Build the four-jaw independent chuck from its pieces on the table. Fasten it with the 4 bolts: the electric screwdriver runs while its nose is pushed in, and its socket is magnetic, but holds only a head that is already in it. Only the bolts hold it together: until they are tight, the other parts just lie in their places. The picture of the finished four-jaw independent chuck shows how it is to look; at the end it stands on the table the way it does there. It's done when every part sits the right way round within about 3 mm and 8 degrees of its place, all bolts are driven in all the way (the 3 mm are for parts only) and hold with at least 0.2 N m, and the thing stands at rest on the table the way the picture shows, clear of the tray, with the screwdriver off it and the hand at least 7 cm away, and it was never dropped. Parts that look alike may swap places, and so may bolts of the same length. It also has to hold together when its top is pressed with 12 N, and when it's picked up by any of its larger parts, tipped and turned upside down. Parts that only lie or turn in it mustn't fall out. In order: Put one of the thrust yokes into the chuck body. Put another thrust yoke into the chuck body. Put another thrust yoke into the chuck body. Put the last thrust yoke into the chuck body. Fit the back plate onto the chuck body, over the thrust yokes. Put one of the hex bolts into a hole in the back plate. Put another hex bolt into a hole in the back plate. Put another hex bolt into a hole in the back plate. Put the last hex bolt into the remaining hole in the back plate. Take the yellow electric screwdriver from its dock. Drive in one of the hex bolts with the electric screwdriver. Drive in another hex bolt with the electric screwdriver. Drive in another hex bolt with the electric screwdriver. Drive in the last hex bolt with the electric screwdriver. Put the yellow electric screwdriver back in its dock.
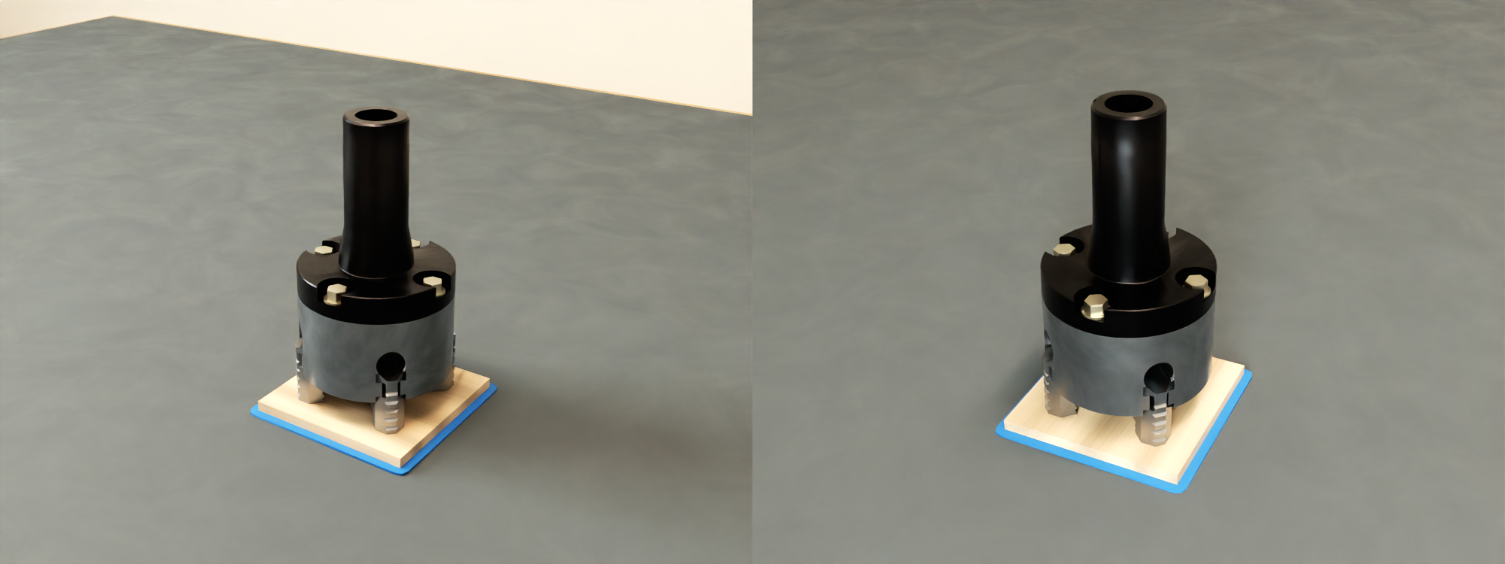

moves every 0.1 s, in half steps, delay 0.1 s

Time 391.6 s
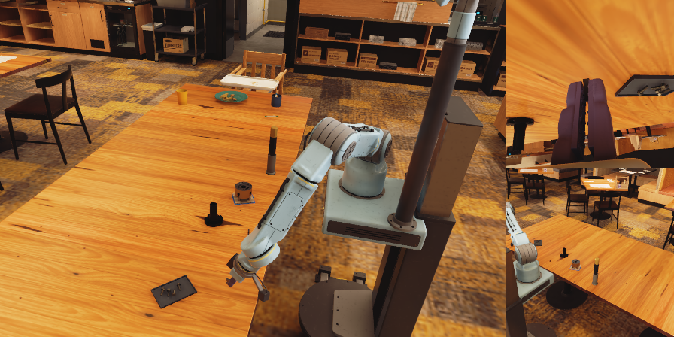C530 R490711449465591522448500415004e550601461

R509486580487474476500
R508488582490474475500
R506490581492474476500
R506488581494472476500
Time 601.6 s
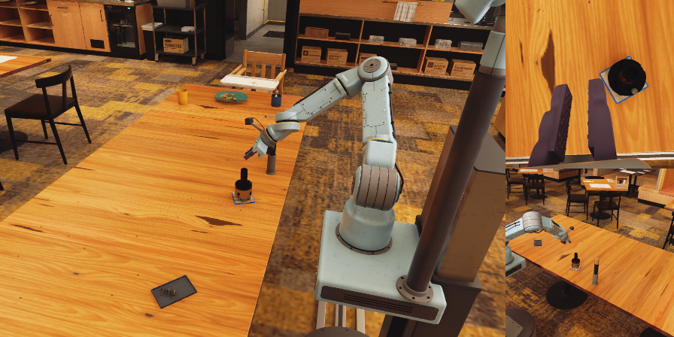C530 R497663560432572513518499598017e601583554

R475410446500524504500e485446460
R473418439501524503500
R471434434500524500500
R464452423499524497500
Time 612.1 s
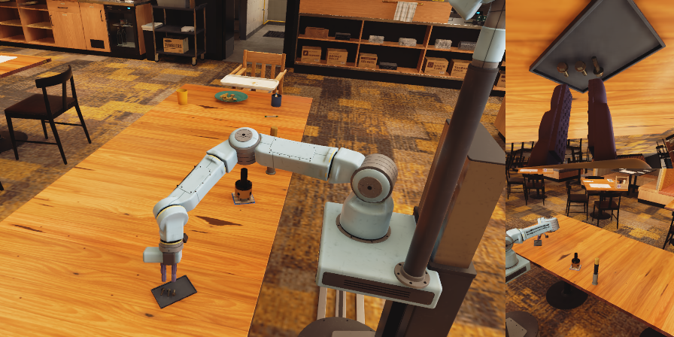C530 R446713449501596471600500501017e496636521

hold
hold
R500500500
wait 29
R499502502496498500500
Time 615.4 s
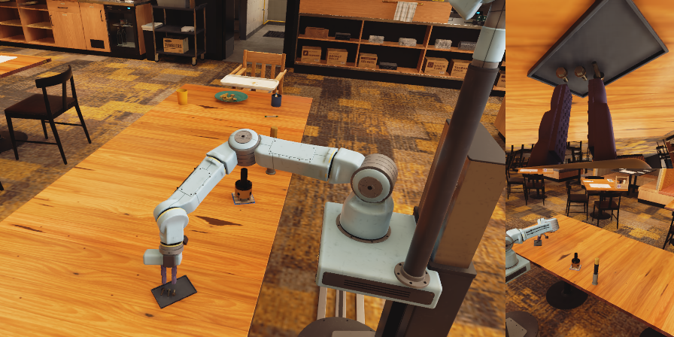C530 R446715449501596471600500501017e496638521

R498506506489498500500
R496510511481498499500
R496514516473496499500
R498516516468494499500
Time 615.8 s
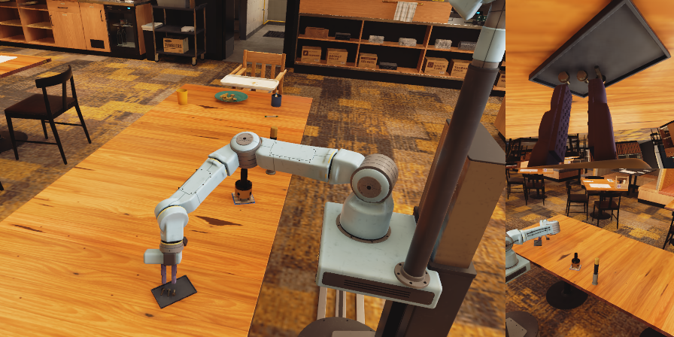C530 R445716450502592461600500503017e498642525

R499518508472496500500
R499518497479498499500
R500514494485500499500
R501508492492500499500
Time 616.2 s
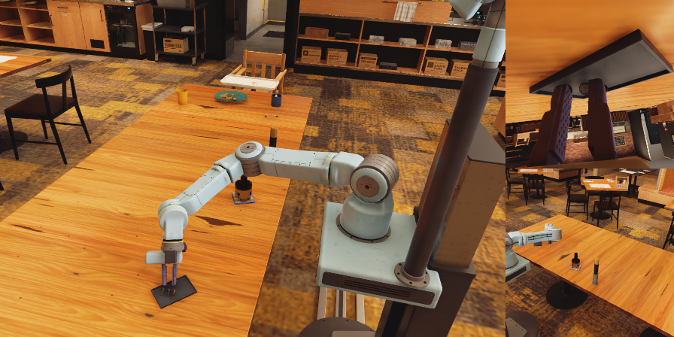C530 R445720451504583445600500506017e502653531

R502502490
R500502487
R499500485e498510493
R499500485
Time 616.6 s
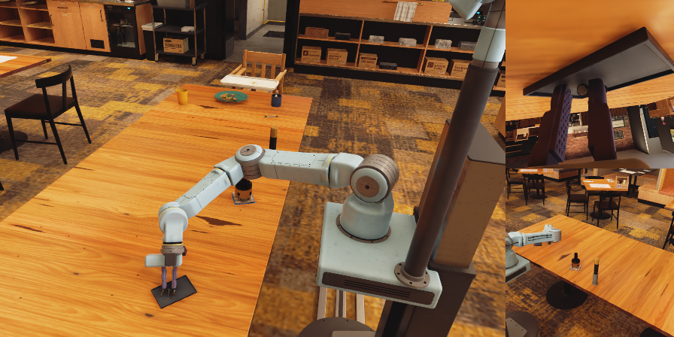C530 R445721449504582443600500506017e502656530

R499500485
R499500487
R496502492
R495502496
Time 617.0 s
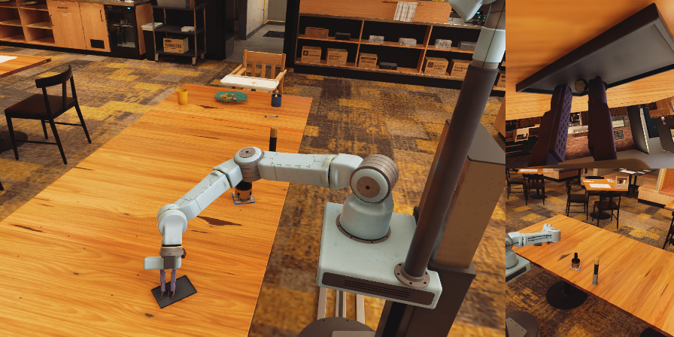C530 R445720446504582443600500506017e501657528

hold
hold
R503502499500500500483
hold
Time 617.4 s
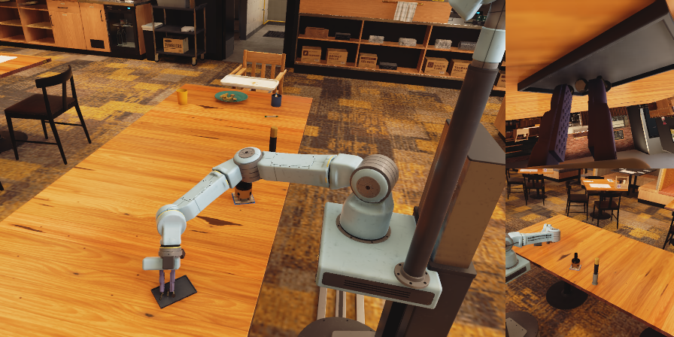C530 R445720446504582443600500506017e501657528

R500502500
hold
hold
hold
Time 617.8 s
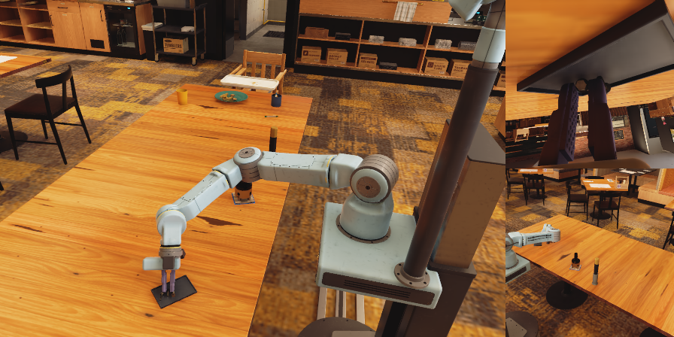C530 R445720446504582443600500506011e501657528

hold
hold
hold
hold
